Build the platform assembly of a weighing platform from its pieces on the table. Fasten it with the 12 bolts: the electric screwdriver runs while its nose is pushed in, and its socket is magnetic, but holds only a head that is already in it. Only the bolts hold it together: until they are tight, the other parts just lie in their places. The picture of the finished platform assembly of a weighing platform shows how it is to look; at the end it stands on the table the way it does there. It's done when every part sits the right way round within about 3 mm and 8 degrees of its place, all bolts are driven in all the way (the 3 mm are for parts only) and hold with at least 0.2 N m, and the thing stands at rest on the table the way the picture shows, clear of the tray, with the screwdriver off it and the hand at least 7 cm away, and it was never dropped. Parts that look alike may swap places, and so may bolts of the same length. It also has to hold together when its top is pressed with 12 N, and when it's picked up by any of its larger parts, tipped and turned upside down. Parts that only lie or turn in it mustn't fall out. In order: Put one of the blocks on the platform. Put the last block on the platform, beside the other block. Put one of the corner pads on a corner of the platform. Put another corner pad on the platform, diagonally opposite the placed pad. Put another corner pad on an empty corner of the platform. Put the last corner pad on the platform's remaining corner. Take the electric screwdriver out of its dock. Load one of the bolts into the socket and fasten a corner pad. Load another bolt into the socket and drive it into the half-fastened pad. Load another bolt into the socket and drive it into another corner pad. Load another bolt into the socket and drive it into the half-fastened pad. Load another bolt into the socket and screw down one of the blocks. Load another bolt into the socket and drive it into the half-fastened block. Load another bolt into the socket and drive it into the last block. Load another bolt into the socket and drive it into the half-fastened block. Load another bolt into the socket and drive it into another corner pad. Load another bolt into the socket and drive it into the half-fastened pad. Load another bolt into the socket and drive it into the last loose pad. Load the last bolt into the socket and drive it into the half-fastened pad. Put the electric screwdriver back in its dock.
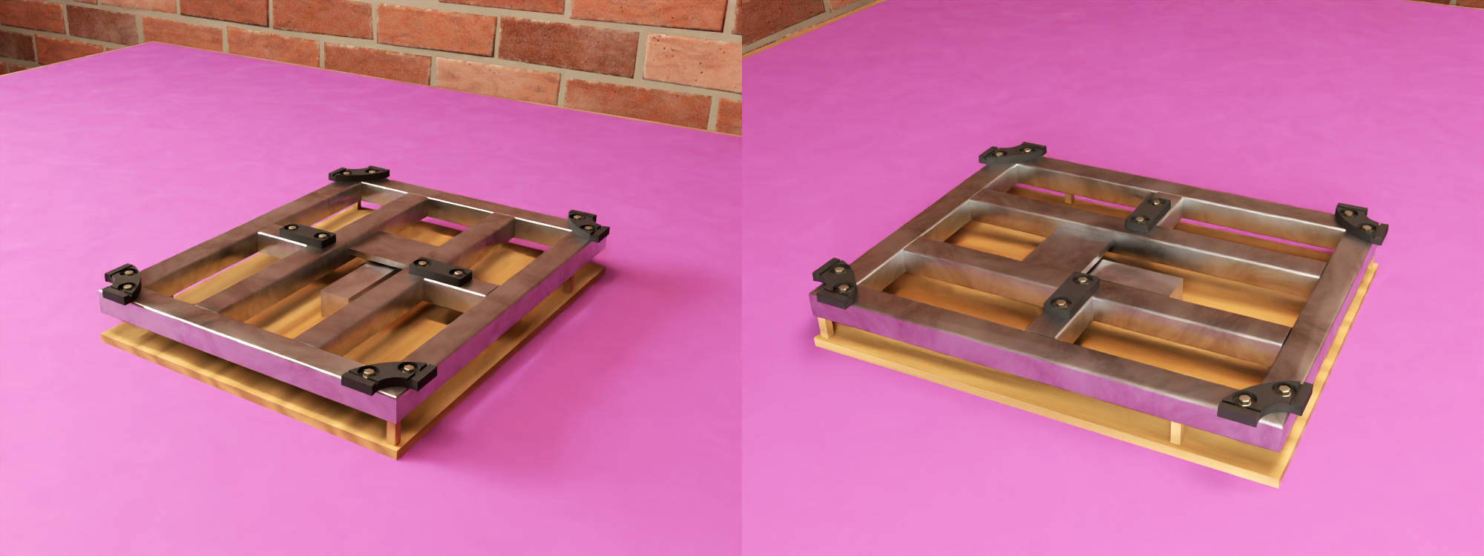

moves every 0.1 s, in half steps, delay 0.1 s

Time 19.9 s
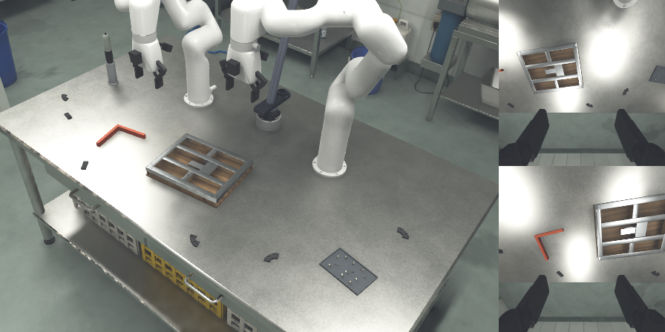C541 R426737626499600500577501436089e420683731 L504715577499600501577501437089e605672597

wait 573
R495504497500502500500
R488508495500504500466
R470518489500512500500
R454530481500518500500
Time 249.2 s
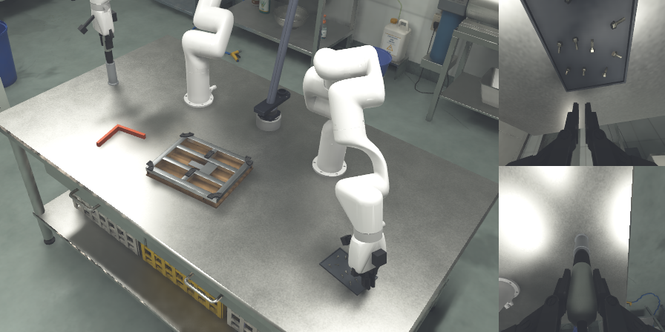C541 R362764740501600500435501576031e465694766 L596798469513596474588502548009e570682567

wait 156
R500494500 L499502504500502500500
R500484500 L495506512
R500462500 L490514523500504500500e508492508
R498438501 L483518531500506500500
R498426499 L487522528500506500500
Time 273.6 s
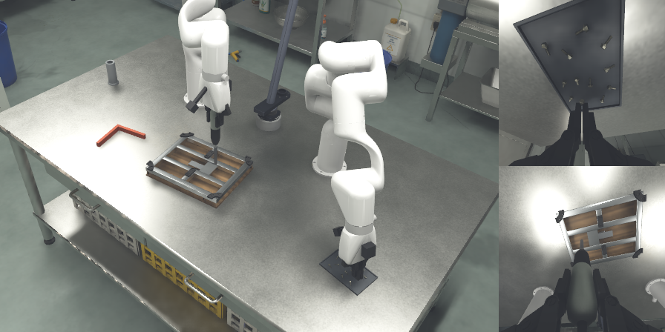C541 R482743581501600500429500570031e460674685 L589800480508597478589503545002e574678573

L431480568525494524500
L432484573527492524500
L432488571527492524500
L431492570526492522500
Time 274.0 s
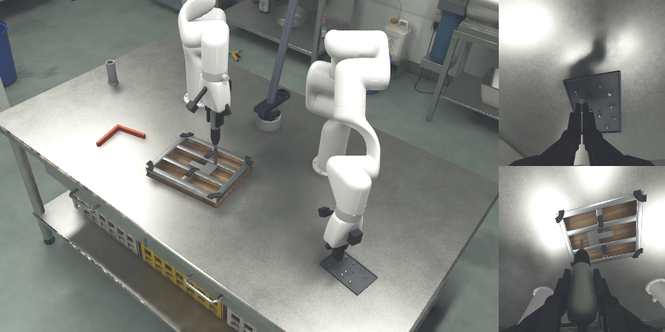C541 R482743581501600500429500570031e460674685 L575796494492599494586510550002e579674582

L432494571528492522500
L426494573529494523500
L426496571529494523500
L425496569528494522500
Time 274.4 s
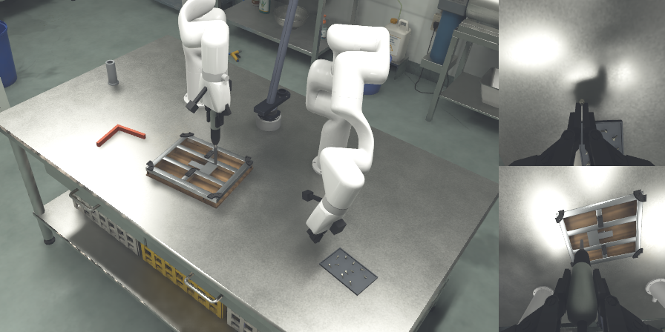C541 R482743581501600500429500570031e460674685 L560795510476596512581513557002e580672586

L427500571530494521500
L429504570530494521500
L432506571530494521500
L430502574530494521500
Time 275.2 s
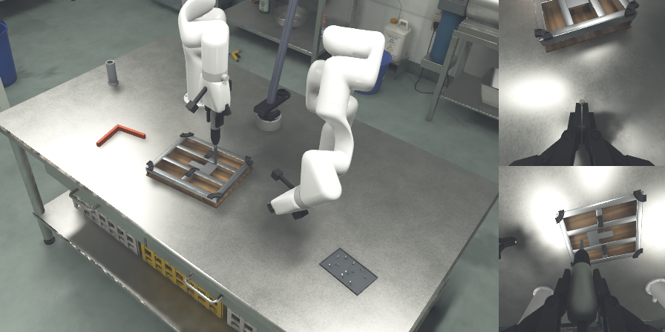C541 R482743581501600500429500570031e460674685 L529795540448572546572508569002e576674583

L435514567529496517500
L441512561524496514500
L458508544520496511500
L477506524512498507500
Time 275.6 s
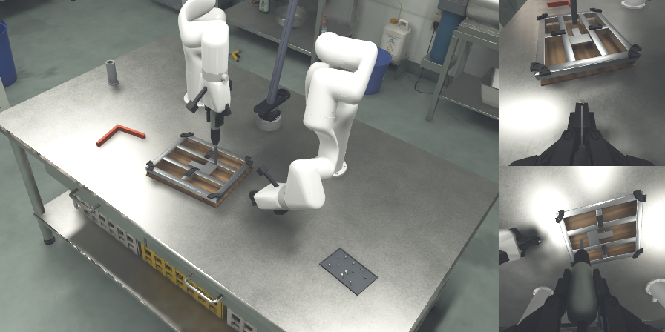C541 R482743581501600500429500570031e460674685 L515798555439554558570502572002e570677577

L490502509
hold
hold
hold
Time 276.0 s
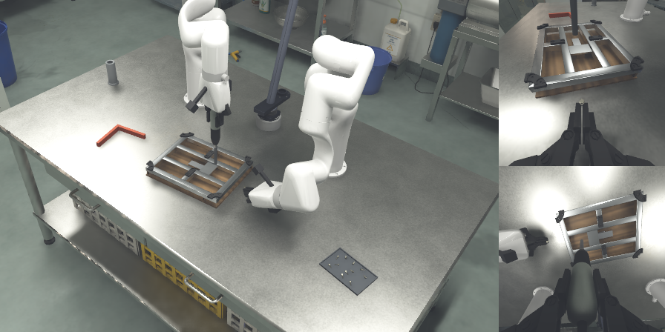C541 R482743581501600500429500570031e460674685 L511799559437549560569500572002e568679575

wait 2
R501498498
R509496494
R522494488
R545492474
R564494459
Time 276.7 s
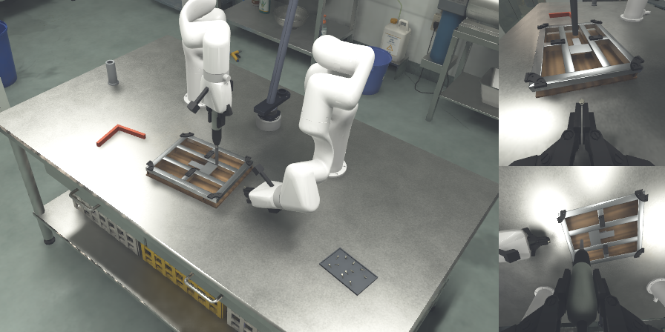C541 R485743580501600500429500570031e461675683 L511799559437549560569500572002e568679575

R574498452
R574504450
R568512451
R561516455
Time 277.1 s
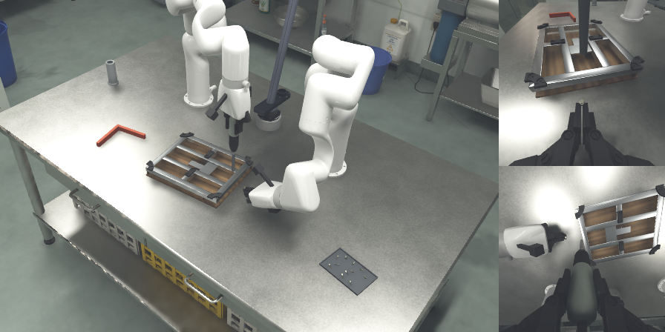C541 R499742570500600501429500570031e465682670 L511799559437549560569500572002e568679575

R543512468
R524504481
R508498492
hold
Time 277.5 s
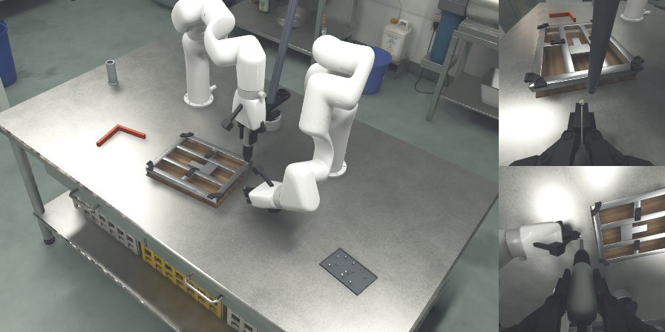C541 R509745563501600500429500570031e470690661 L511799559437549560569500572002e568679575

R500498500
hold
hold
hold
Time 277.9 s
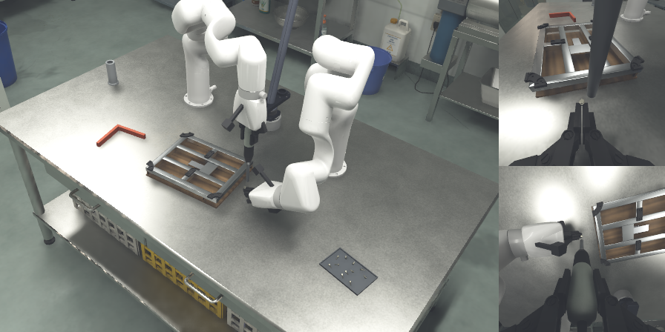C541 R510745563501600500429500570031e470690661 L511799559437549560569500572002e568679575

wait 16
R500498500500498500500
R498500499500490500500
R497502497500480500500
R494508493500458500500
R493512489500438500500
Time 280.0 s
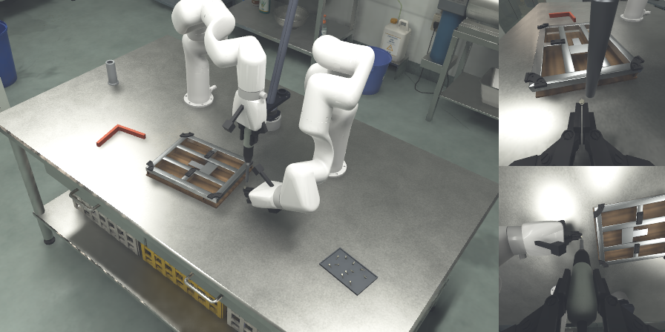C541 R509746562501600500424500564031e470690660 L511799559437549560569500572002e568679575

R492512492500432500500
R495512495500436500500
R499508498498450501500
R502508499500470500500
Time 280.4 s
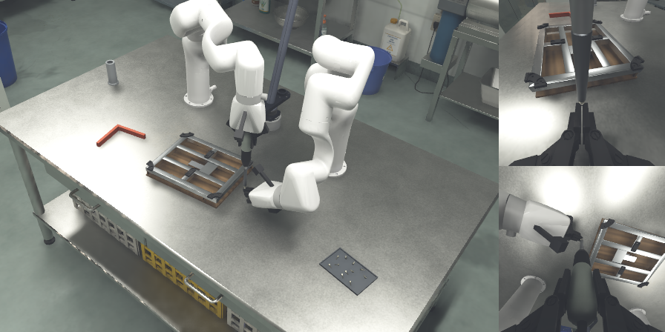C541 R508749560500600500402500521031e468692659 L511799559437549560569500572002e568679575

R502504499500482500500
R498500499
R500500500500516500500
R500500500500542500500
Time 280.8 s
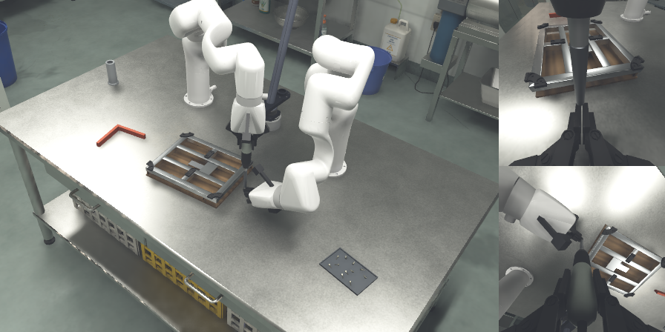C541 R508750560500600500400500506031e467692659 L511799559437549560569500572002e568679575

R500500500500556500500
R499500502500560500500
R499500504500558500500
R499500502500558500500 L499498498
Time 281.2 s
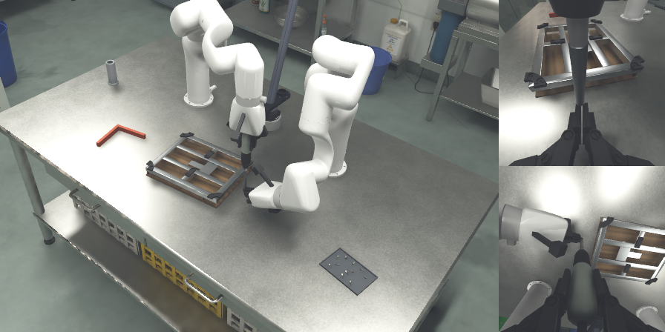C541 R508750560500600500410500543031e468691659 L511799559437549560569500572002e568679575

R498500499500560500500
R499500498500560500500
R502502499500558500500
R502502499500558500500
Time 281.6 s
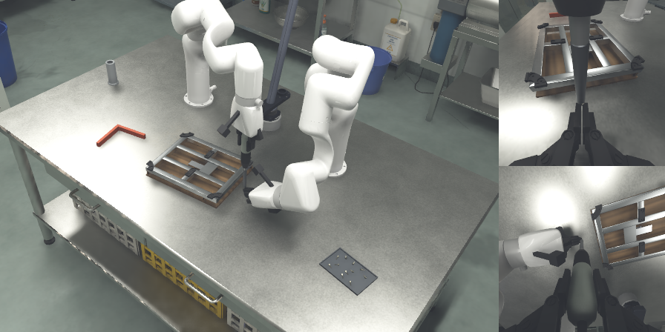C541 R507750561500600500437500578031e470691660 L511799558437549560569500572002e568679575

R502502499500558500500
R500502500500558500500 L500498500502500501500
R500502500500560500500
R501502502500560500500 L500498500
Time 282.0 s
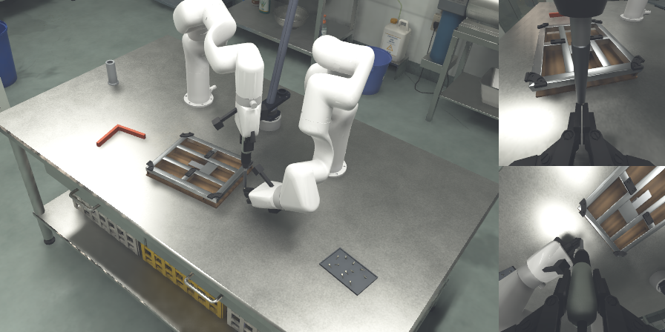C541 R508750561500600500477500597031e471691660 L511799558437548561569500572002e568679574

R501502502500558500500
R501502502500560500500
R500502500500560500500
R500502500499556498500
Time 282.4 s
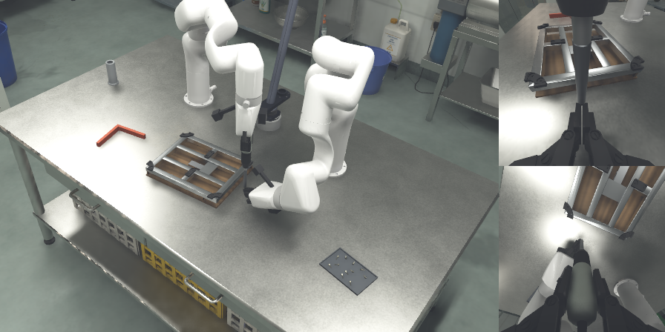C541 R508750561500600499522501597031e473690661 L511799559437548561569500572002e568679574

R500502500499518498500
R500504500500470500500
R500502500500446500500
R500500500500440500500
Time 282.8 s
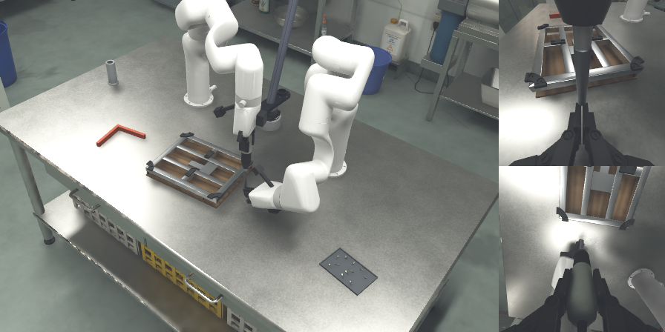C541 R508751561500600499535501594031e473690662 L511799558437548561569500572002e568679574

R500498500500440500500
R500500500500442500500
R500500500500466500500
R500500500500498500500
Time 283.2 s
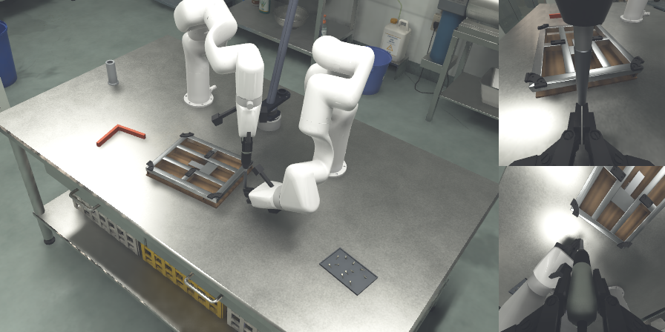C541 R508751561500600499489501599031e472690661 L511799558437548561569500572002e568679574

R500500500500508500500
R500500500
hold
hold
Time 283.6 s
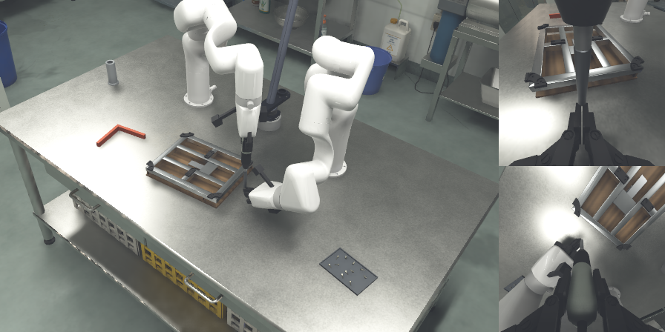C541 R508751561500600499489501599031e472690661 L511799558437548561569500572002e568679574

hold
L500500500500500500508
hold
hold
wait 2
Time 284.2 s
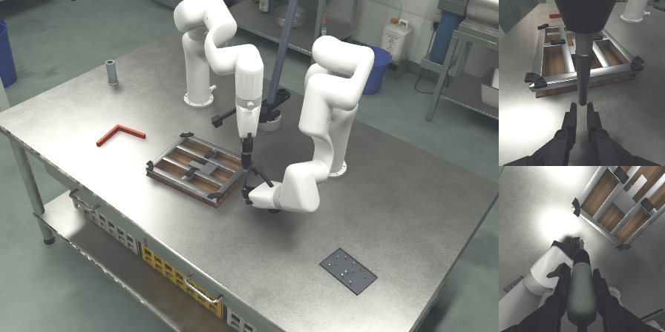C541 R508751561500600500489500599031e472690661 L511799558437548561569500572014e568679574

R499492498 L505500495
R500488500 L513498488
R500480500 L526494475
R500472500 L540490463
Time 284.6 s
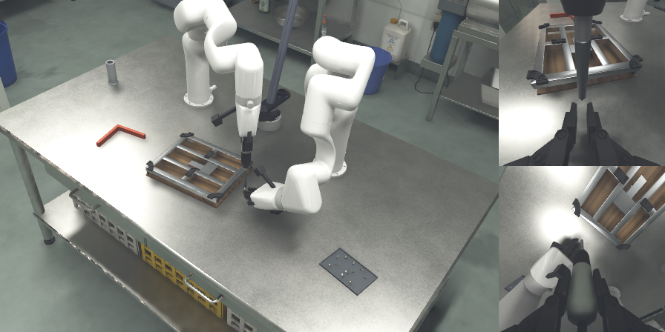C541 R508750561500600500489500599031e472690661 L513798557437548561569500572014e569679574

R500472500 L537492461
R500480500 L526494473
R502490499 L510496491
L505498495
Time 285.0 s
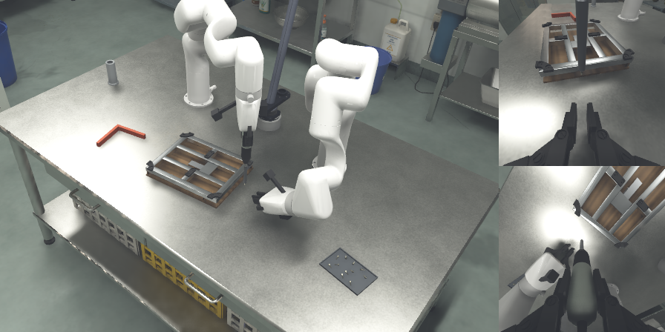C541 R508745561501600500489501599031e472691661 L520797550437548561569500572014e571680572

L500500500
hold
hold
L500500500
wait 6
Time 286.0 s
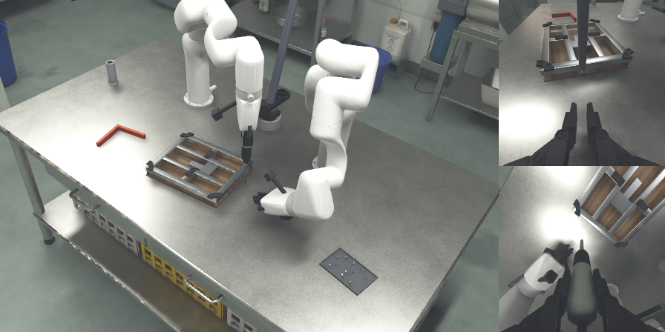C541 R508745561500600500489501599031e472691660 L520797550437548561569500572014e571680572

hold
hold
hold
hold
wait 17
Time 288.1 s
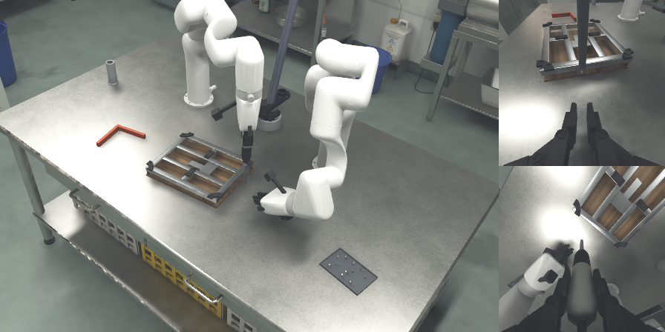C541 R508745561500600500489501599031e472691660 L520797550437548561569500572014e571680572

R498498501 L502500499
R491498498 L505498497503498495500
R478498495500498500500 L513494488507494488495
R454500489 L527490476512486476500
R436504486500496500500 L543490466520480464500
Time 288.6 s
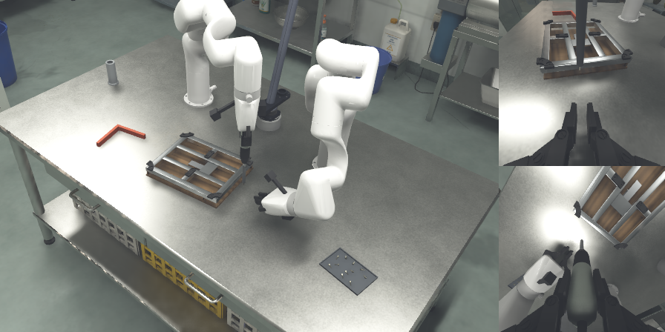C541 R506745561500600500489500599031e471691660 L522796549438549561568495574014e571679572

R428510484500496500500 L553488457525474454504
R437514488500496500500 L556486454528470449500
R456510491 L560488453528468449500
R473506493500498500500 L562490451528466447500
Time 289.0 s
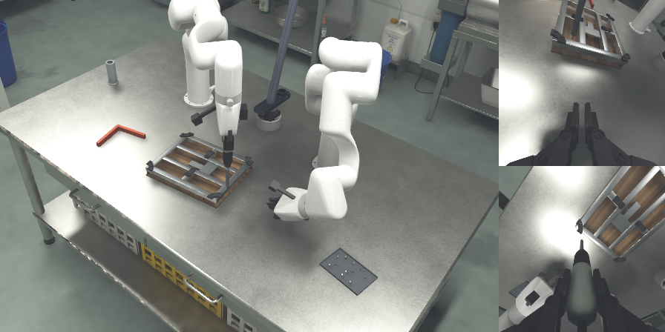C541 R492747558500600500486500599031e467690660 L532793540443558559545462581008e574678574

R491502496 L562492451526464448500
L558490452524462448500
L562494453524460448500e492506492
L563498455522460449500
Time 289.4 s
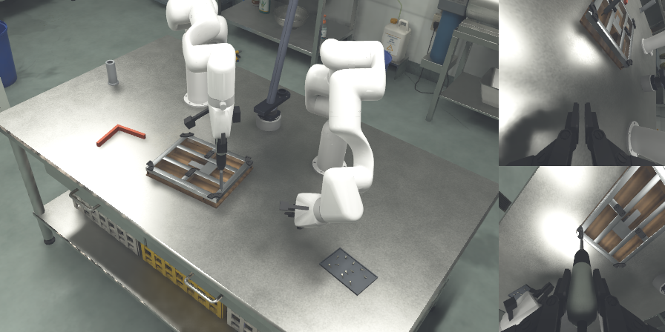C541 R488749557501600500485500599031e465690660 L546791529452567556502437577008e575678573

L565502454522458449500
L564502450518458450500
L560504453517458452500
L562504451514454451500
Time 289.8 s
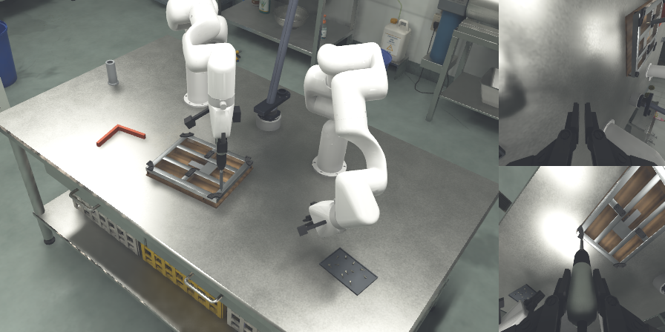C541 R488748557500600500485500599031e466690660 L559791519461575554455434560008e573681569

L562508451514452451500
L561510449513452453500
L560512451509452454500
L561514449509450454500
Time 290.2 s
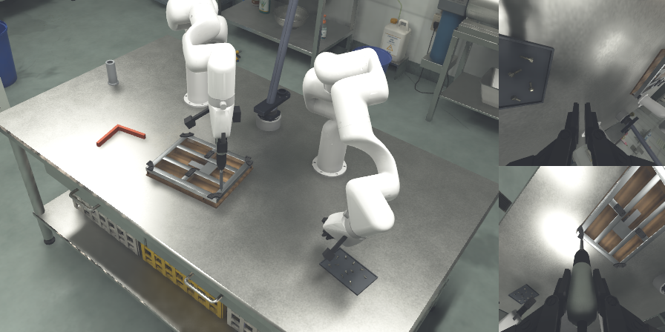C541 R488748557500600500485500599031e466690660 L572793508471581550417452530008e571685564

L561516449507450455500
L564518450505450455500
L557514456503454462500e483530473
L547512465502460468500
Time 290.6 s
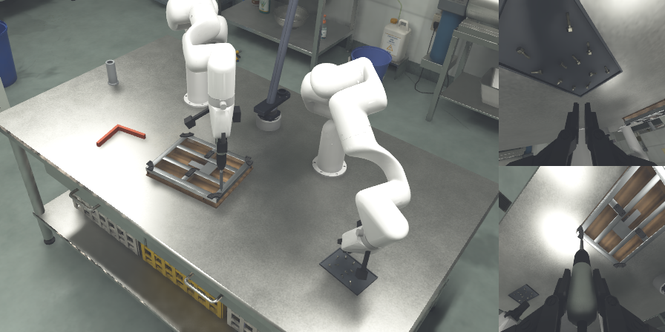C541 R488748557500600500485500599031e466690660 L586796497482587546402483493008e568691557

L531508477500474477500
L517504487499488488500
L505502497499496496500
hold
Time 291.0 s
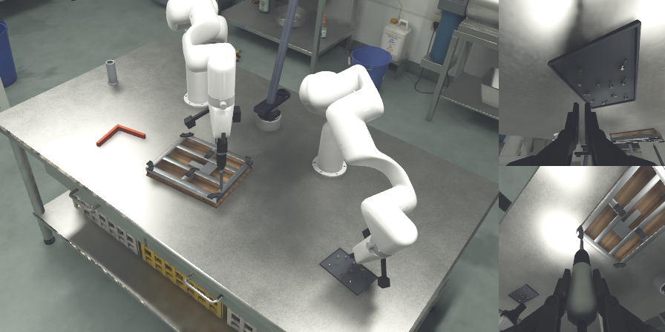C541 R488748557500600500485500599031e466690660 L593798491487589544404500472008e566696553

hold
hold
hold
hold
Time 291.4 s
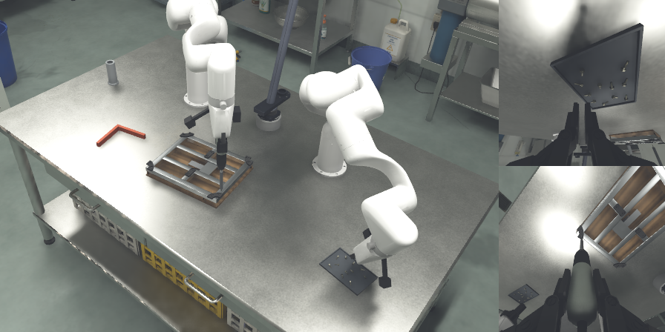C541 R488748557500600500485500599031e466690660 L594798491487589543404501471008e566696553

hold
hold
hold
hold
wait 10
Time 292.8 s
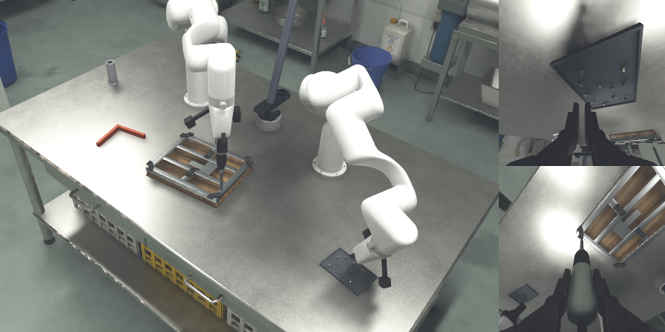C541 R488748557500600500485500599031e466690660 L594798491487589543404500471008e566696553

hold
hold
hold
hold
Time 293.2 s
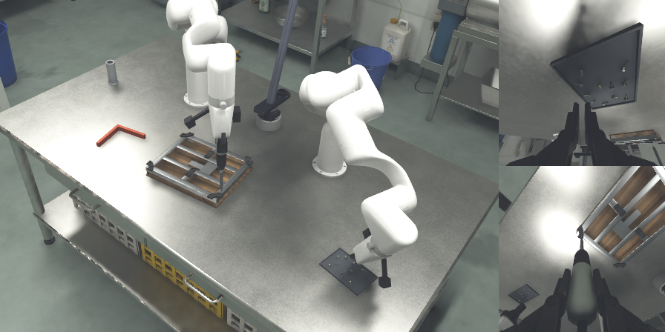C541 R488748557500600500485500599031e466690660 L594798491487589543404500471008e566696553

hold
hold
hold
hold
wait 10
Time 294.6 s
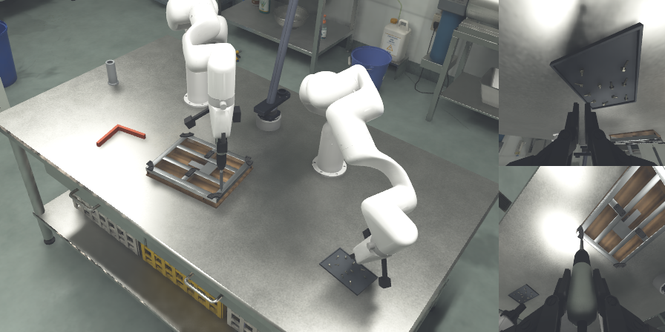C541 R488748557500600500485500599031e466690660 L594798491487589543404500471008e566696553

hold
hold
hold
hold
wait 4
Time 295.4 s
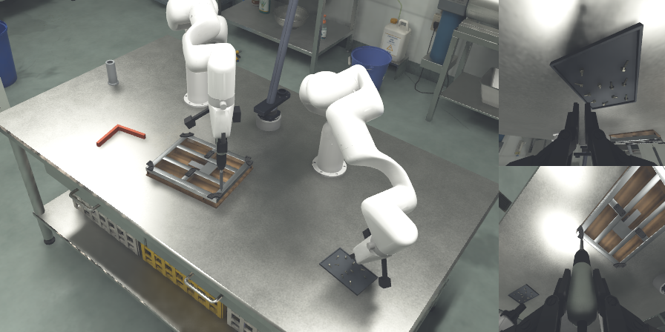C541 R488748557500600500485500599031e466690660 L594798491487589543404500471008e566696553

hold
hold
hold
hold
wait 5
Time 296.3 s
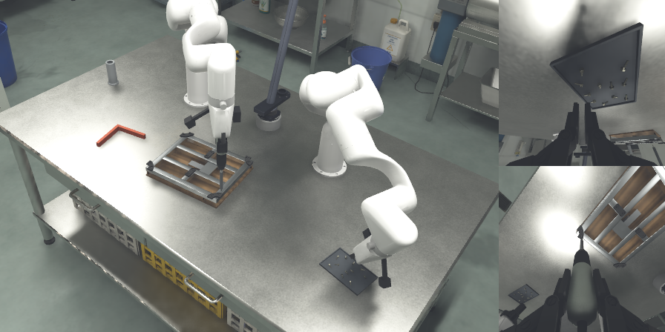C541 R488748557500600500485500599031e466690660 L594798491487589543404500471008e566696553

hold
hold
hold
hold
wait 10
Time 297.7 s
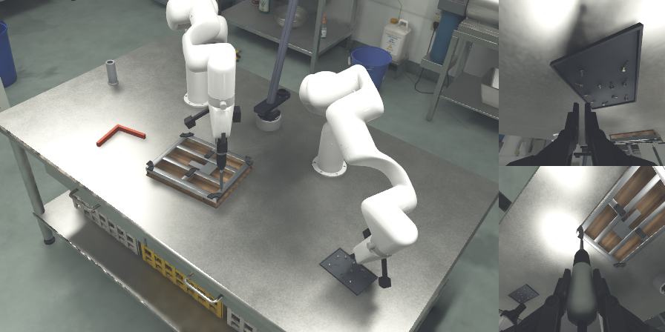C541 R488748557500600500485500599031e466690660 L594798491487589543404500471008e566696553

hold
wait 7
R498500501 L501500498
R494504500 L502504493
R489508499 L505508486
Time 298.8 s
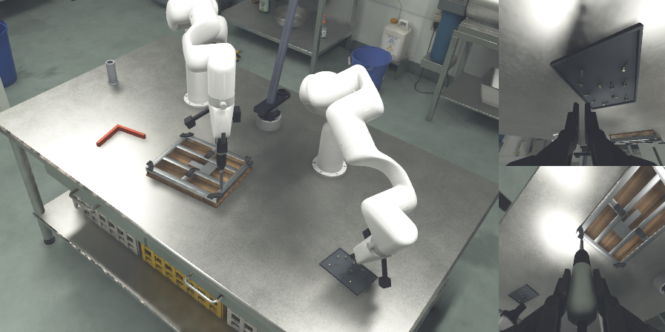C541 R488749557500600500485500599031e465690660 L594798491487589543404500471008e566696553

R487512499 L506516476500498500500
R491512498 L510520468
R496508499 L506522476
R498506501 L505518486
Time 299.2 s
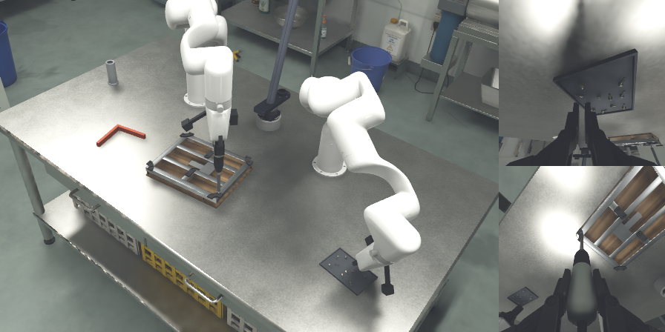C541 R486751556501600500485500599031e465690660 L595801486487589543404501470008e568700549

R498506501 L502512493
R500504500 L501510498
R500502500 L498508499500500500500
L499508498
